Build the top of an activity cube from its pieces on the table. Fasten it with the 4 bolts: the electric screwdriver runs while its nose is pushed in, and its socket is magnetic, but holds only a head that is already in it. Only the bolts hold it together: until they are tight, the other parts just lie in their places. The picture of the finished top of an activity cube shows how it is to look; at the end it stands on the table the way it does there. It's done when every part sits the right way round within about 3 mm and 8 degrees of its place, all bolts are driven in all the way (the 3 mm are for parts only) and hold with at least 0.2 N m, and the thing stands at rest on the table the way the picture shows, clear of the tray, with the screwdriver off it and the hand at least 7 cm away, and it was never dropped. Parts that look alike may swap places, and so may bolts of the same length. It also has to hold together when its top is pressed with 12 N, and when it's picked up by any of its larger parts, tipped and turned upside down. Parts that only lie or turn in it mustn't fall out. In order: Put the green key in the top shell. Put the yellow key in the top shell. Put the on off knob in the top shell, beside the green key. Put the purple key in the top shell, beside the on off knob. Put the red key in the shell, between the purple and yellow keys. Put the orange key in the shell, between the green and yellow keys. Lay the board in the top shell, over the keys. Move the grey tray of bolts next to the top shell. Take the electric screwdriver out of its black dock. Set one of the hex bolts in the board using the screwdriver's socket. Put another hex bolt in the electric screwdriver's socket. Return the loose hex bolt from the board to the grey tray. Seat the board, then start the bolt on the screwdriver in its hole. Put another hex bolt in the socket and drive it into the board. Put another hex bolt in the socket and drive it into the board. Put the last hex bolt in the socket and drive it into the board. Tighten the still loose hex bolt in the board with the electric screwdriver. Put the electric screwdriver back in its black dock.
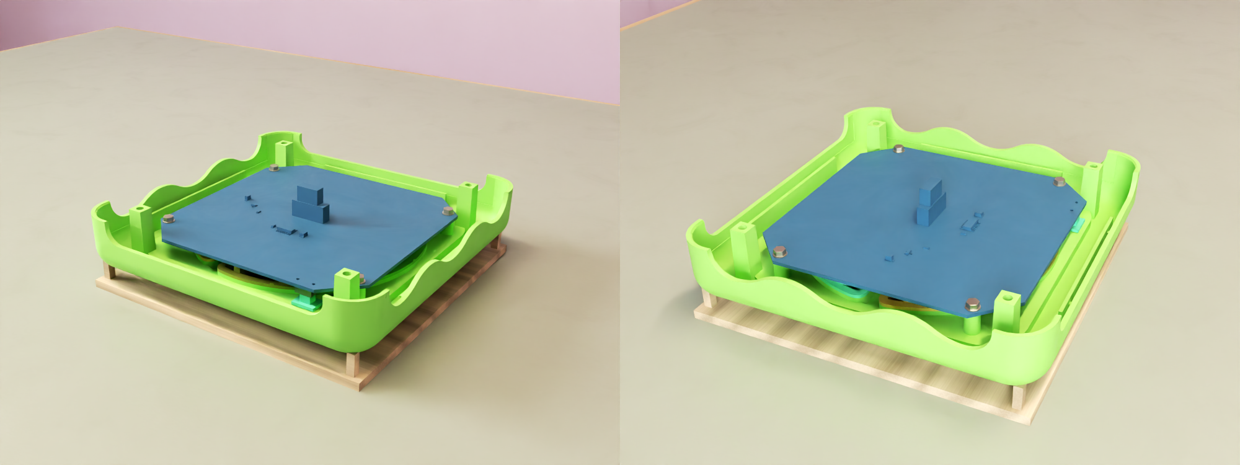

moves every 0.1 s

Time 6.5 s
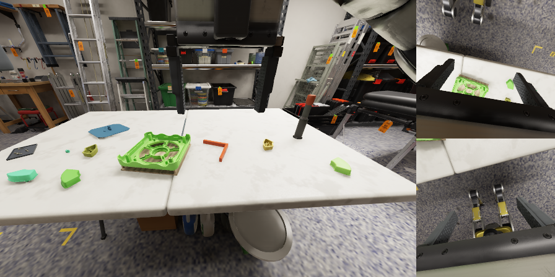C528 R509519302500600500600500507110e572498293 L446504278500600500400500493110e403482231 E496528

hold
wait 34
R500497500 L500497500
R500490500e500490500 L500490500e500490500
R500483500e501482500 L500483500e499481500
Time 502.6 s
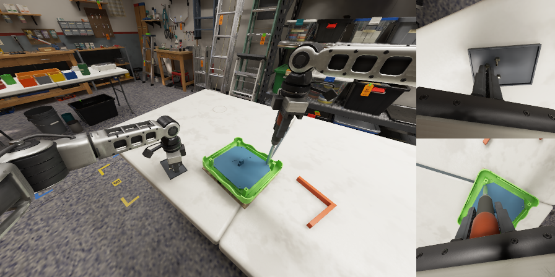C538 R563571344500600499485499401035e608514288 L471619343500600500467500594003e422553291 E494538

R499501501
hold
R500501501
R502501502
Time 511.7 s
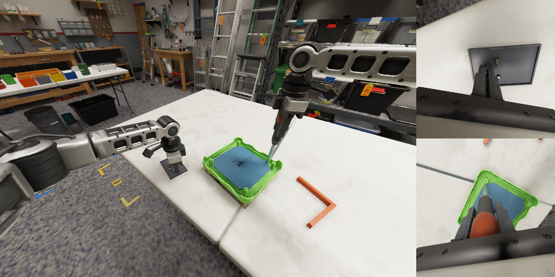C538 R563571344500600498485498401035e607515289 L471619343500600500467500594003e422553291 E494538

R501500501
hold
R500500502
R499500503
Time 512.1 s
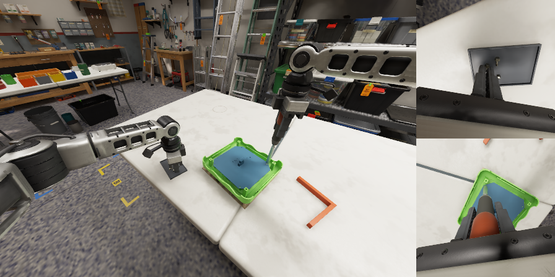C538 R563571344500600499485499401035e608515288 L471619343500600500467500594003e422553291 E494538

R498500503
R497500503
hold
hold
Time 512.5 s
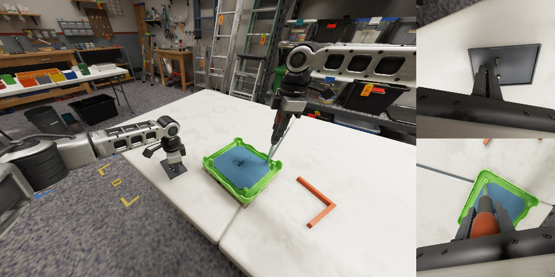C538 R562571345501600498485498401035e606515289 L471619343500600500467500594003e422553291 E494538

R501500502
R503500501
R502501501
hold
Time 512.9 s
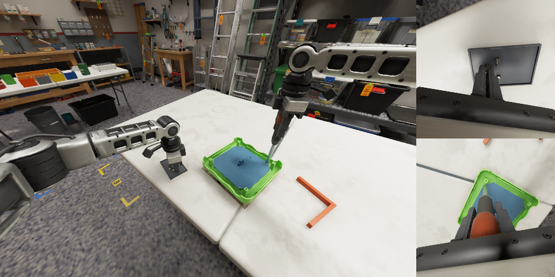C538 R563571344500600499485499401035e607515289 L471619343500600500467500594003e422553291 E494538

hold
R500501502
hold
hold
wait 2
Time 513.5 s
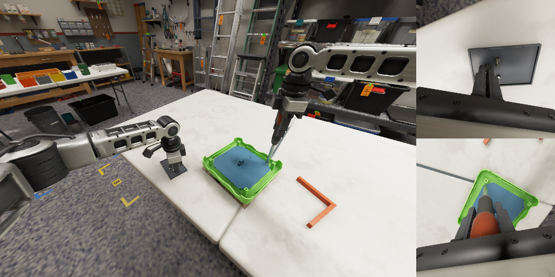C538 R563571344500600499485499401035e607515289 L471619343500600500467500594003e422553291 E494538

hold
hold
hold
hold
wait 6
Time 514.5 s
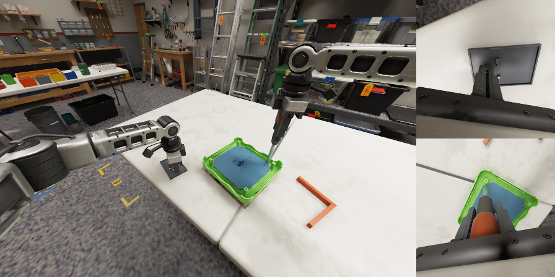C538 R563571344500600499485499401035e607515289 L471619343500600500467500594003e422553291 E494538

R501501503
hold
R502501503
hold
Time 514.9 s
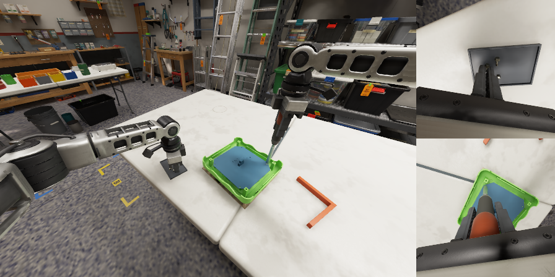C538 R563571345500600498486498401035e607515289 L471619343500600500467500594003e422553291 E494538

R501500502
R500500501
R498500500
R498500500
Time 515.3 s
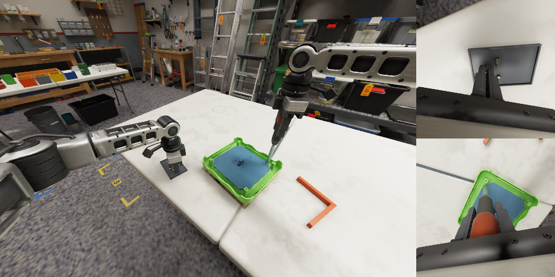C538 R563571344500600499485499401035e607515289 L471619343500600500467500594003e422553291 E494538

R498500500
hold
R500500502
R502500503
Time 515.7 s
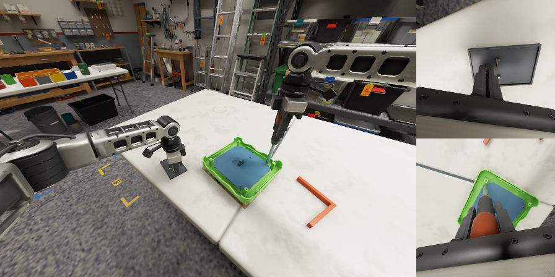C538 R562571344501600499485499401035e607515289 L471619343500600500467500594003e422553291 E494538

R502501503
hold
R500501502
hold
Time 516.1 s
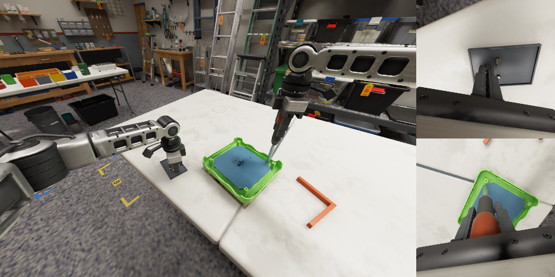C538 R563571344500600498485498401035e607515289 L471619343500600500467500594003e422553291 E494538

hold
hold
hold
hold
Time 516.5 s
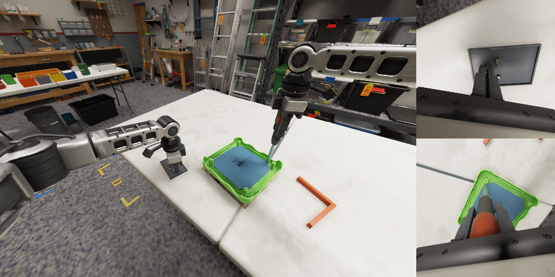C538 R563571344500600498485498401035e607515289 L471619343500600500467500594003e422553291 E494538

hold
hold
hold
hold
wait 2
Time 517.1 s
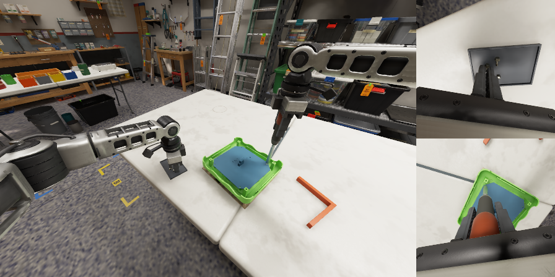C538 R563571344500600498485498401035e607515289 L471619343500600500467500594003e422553291 E494538

hold
hold
hold
hold
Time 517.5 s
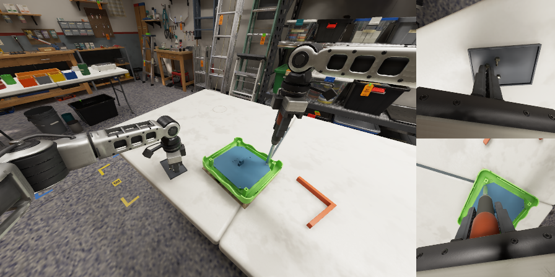C538 R563571344500600498485498401035e607515289 L471619343500600500467500594003e422553291 E494538

hold
R500501503
R500500503
hold
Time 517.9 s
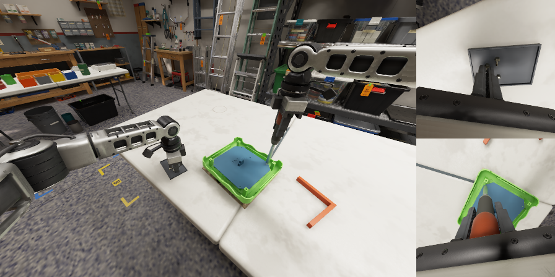C538 R563571345500600498485498401035e607515289 L471619343500600500467500594003e422553291 E494538

hold
R501500501
R502500500
R503500500
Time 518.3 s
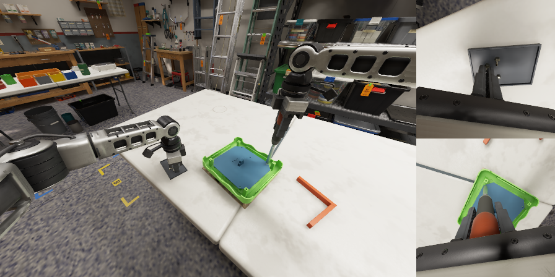C538 R563571344500600499485499401035e608515289 L471619343500600500467500594003e422553291 E494538

R503501500e502497497
hold
R501501501
R500501503
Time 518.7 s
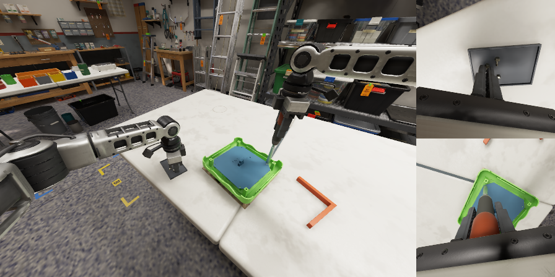C538 R563571344499600499485499401035e608514288 L471620343500600500467500594003e422553291 E494538

R499501503
hold
hold
R501502501
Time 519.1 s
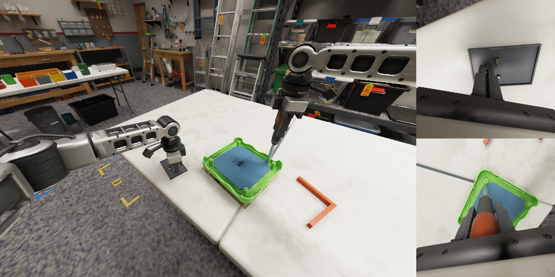C538 R563571344500600498485498401035e607514289 L471620343500600500467500594003e422553291 E494538

hold
hold
R501501502
hold
hold
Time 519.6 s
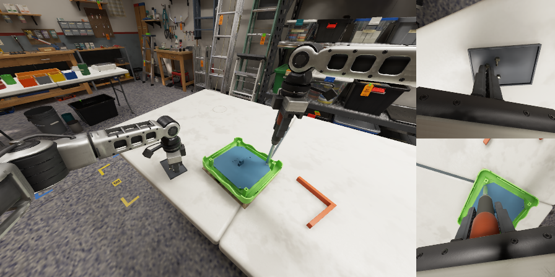C538 R563571344500600499485499401035e607514289 L471620343500600500467500594003e422553291 E494538

hold
hold
hold
hold
hold
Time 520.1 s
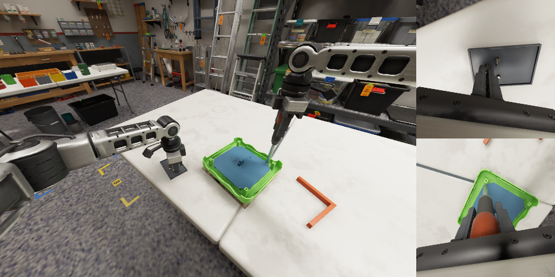C538 R563571344500600499485498401035e607514289 L471620343500600500467500594003e422553291 E494538

hold
hold
hold
hold
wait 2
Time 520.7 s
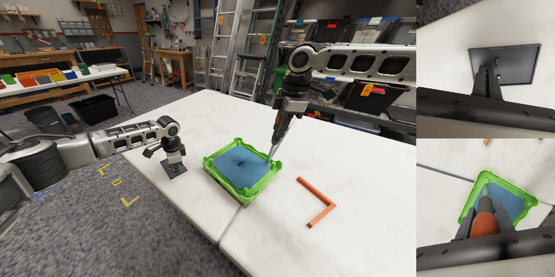C538 R563571344500600498485498401035e607514289 L471620343500600500467500594003e422553291 E494538

R500501501
hold
hold
hold
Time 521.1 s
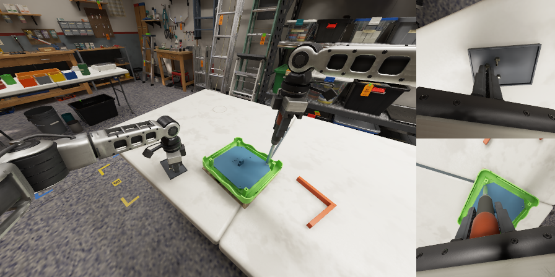C538 R563571344500600499485499401035e607514289 L471620343500600500467500594003e422553291 E494538

R502501503
R503501504
R503501504
R503500504
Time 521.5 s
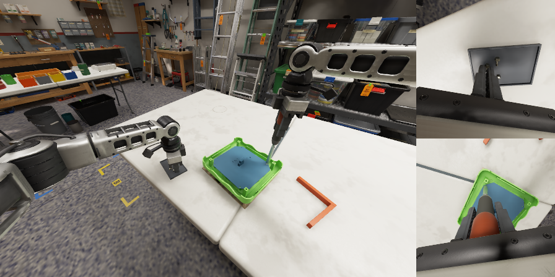C538 R563571345499600498486498401035e607515289 L471620343500600500467500594003e422553291 E494538

hold
R501500502
R499501500
hold
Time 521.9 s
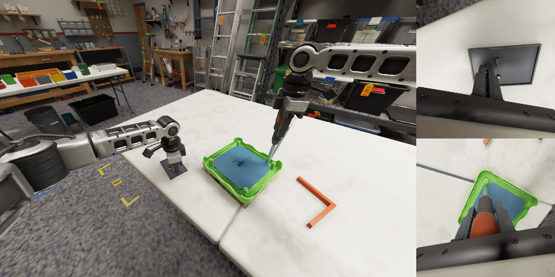C538 R563571345499600498485498401035e607515289 L471620343500600500467500594003e422553291 E494538

hold
R501501502
hold
hold
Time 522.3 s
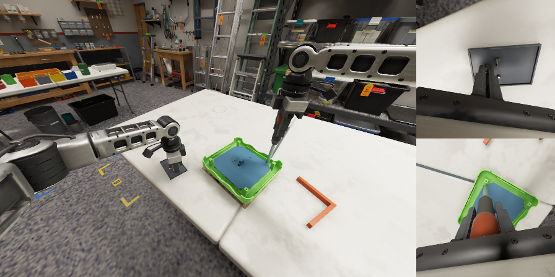C538 R563571345500600498485498401035e607514289 L471620343500600500467500594003e422553291 E494538

hold
hold
hold
hold
hold
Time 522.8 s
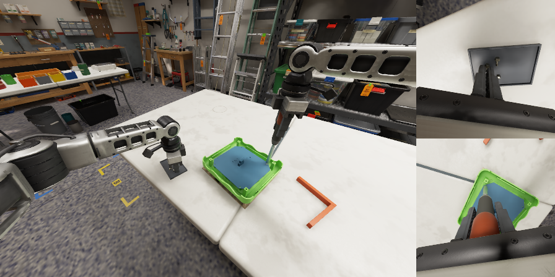C538 R563571345500600498485498401035e607515289 L471620343500600500467500594003e422553291 E494538

hold
R501501502
hold
hold
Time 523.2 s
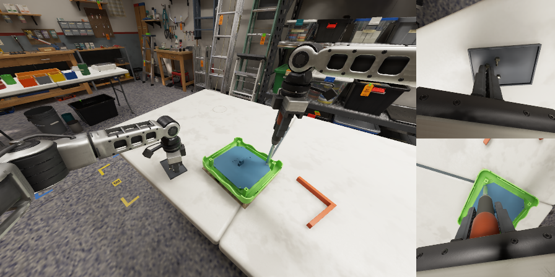C538 R563571345500600498485498401035e607515289 L471620343500600500467500594003e422553291 E494538

hold
hold
hold
hold
hold
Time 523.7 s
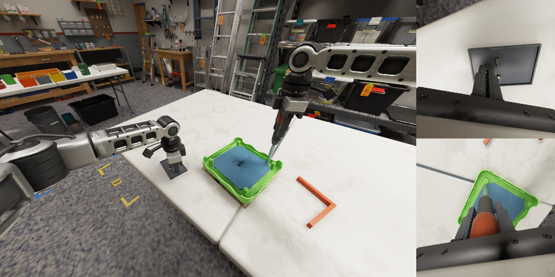C538 R563571345500600498485498401035e607515289 L471620343500600500467500594003e422553291 E494538

hold
hold
R501500501
hold
hold
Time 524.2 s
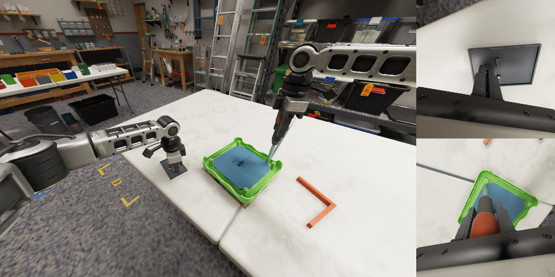C538 R563571344500600499485499401035e607515288 L471620343500600500467500594003e422553291 E494538

R500500502
R499500503
R498500504
R498500504
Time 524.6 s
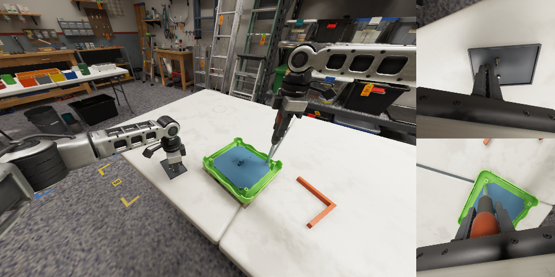C538 R563571345500600498485498401035e607514289 L471620343500600500467500594003e422553291 E494538

hold
hold
R501500502
R502500501
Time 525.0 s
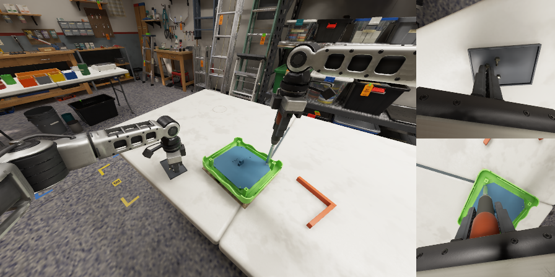C538 R563571345500600498485498401035e607514289 L471620343500600500467500594003e422553291 E494538

R501501501
R500501502
hold
hold
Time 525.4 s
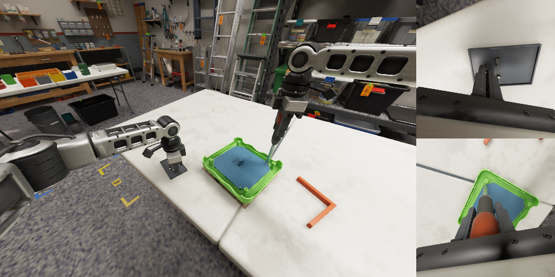C538 R563571345500600498485498401035e607515289 L471620343500600500467500594003e422553291 E494538

hold
hold
hold
hold
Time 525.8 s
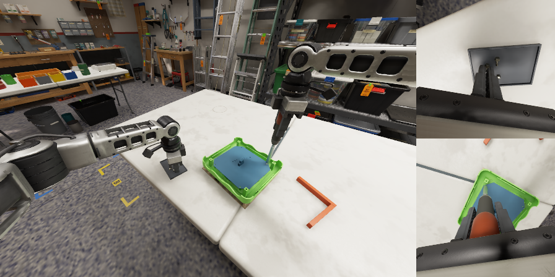C538 R563571345500600498485498401035e607515289 L471620343500600500467500594003e422553291 E494538

hold
hold
hold
hold
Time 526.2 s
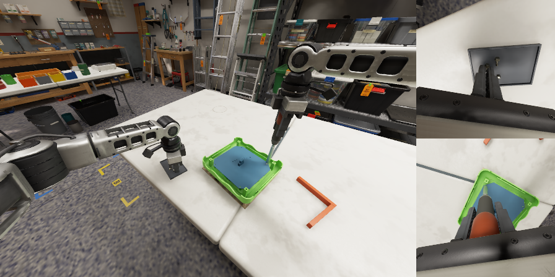C538 R563571345500600498485498401035e607515289 L471620343500600500467500594003e422553291 E494538

hold
hold
hold
hold
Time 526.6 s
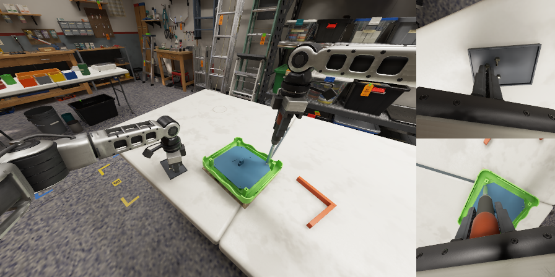C538 R563571345500600498485498401035e607515289 L471620343500600500467500594003e422553291 E494538

hold
hold
R500498502
R500496501
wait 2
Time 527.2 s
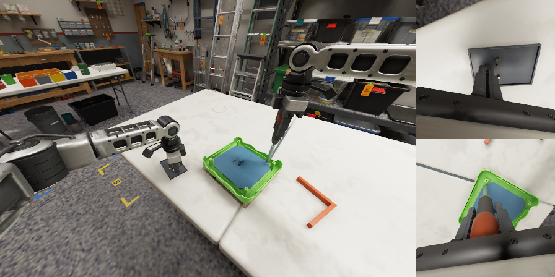C538 R563570345500600499485499401035e607514288 L471619343500600500467500594003e422553291 E494538

hold
R500499501
hold
hold
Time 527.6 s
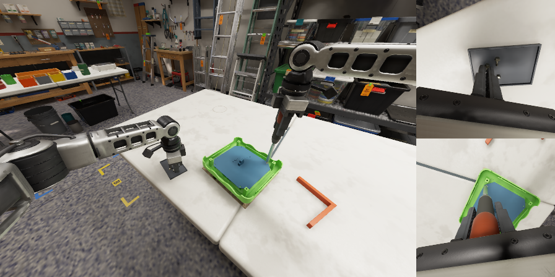C538 R563570345500600500485500401035e607514288 L471620343500600500467500594003e422553291 E494538

hold
hold
hold
hold
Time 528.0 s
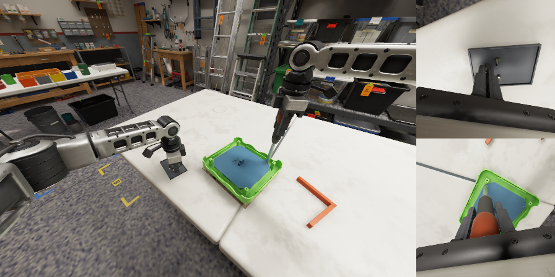C538 R563570345500600500485500401035e607514288 L471620343500600500467500594003e422553291 E494538

hold
hold
hold
hold
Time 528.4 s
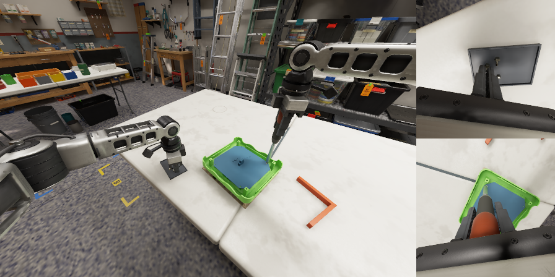C538 R563570345500600500485500401035e607514288 L471620343500600500467500594003e422553291 E494538

hold
hold
hold
hold
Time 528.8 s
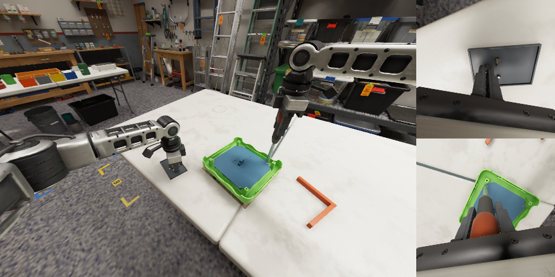C538 R563570345500600500485500401035e607514288 L471620343500600500467500594003e422553291 E494538

hold
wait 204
R500498500
R500496500
R500493500
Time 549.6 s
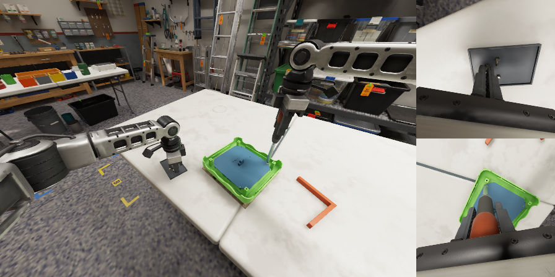C538 R563569345500600500485500401035e607514288 L471620343500600500467500594003e422553291 E494538

R500492500
R502491500
R504491498
R506492497
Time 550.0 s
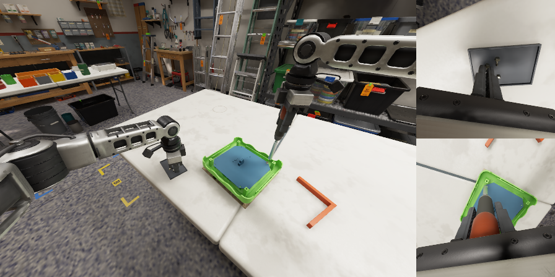C538 R564566344500600500485500401035e608513287 L471620343500600500467500594003e422553291 E494538

R503495498
hold
hold
hold
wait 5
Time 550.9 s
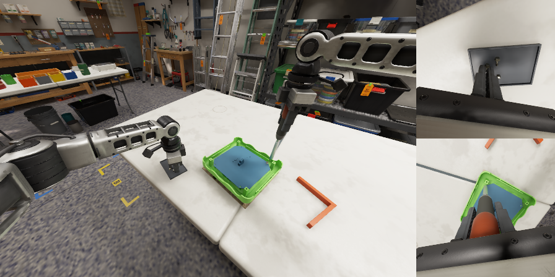C538 R565565344500600500485500401035e608513287 L471620343500600500467500594003e422553291 E494538

R500499500
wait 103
R499501500
R496506501
R494510501
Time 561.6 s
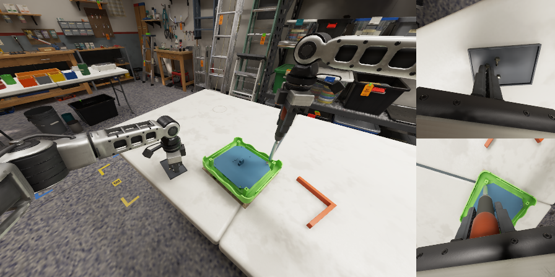C538 R564567344500600500485500401035e608513287 L471620343500600500467500594003e422553291 E494538

R495510501
R498507501
hold
R500500500
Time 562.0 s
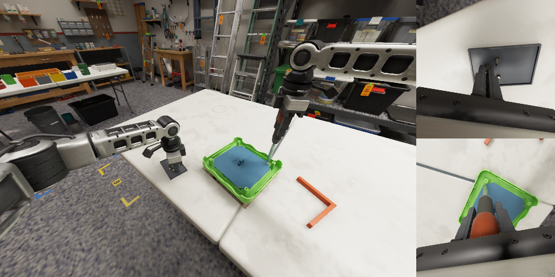C538 R563570344500600500485500401035e608514288 L471620343500600500467500594003e422553291 E494538

hold
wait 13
R499500500
R499501500
R499502500
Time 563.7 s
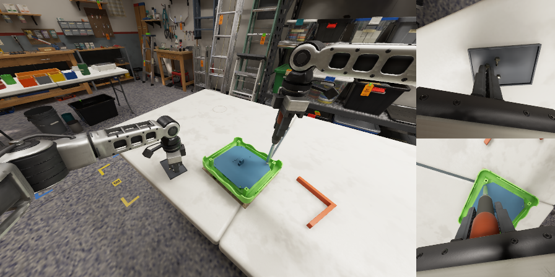C538 R563570344500600500485500401035e608515288 L471620343500600500467500594003e422553291 E494538

R500502501
R500501501
hold
hold
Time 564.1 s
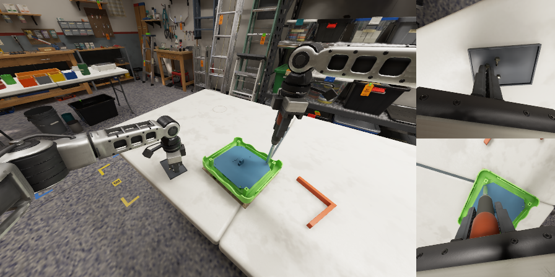C538 R563571344500600500485500401035e608515288 L471620343500600500467500594003e422553291 E494538

hold
hold
hold
R500499500
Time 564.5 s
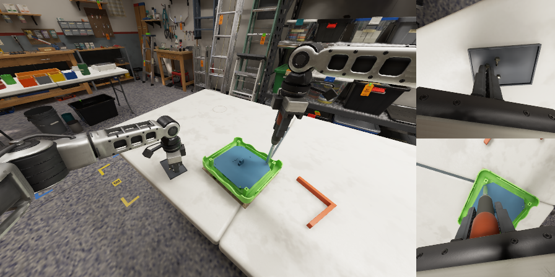C538 R563571344500600500485500401035e608515288 L471620343500600500467500594003e422553291 E494538

hold
hold
hold
hold
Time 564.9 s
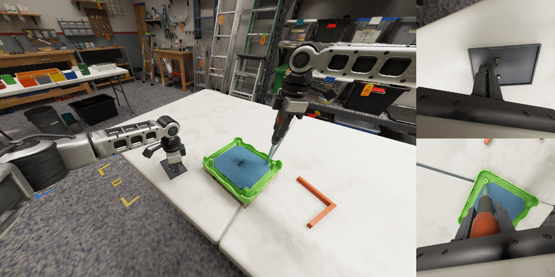C538 R563571344500600500485500401035e608515288 L471620343500600500467500594003e422553291 E494538

hold
hold
hold
hold
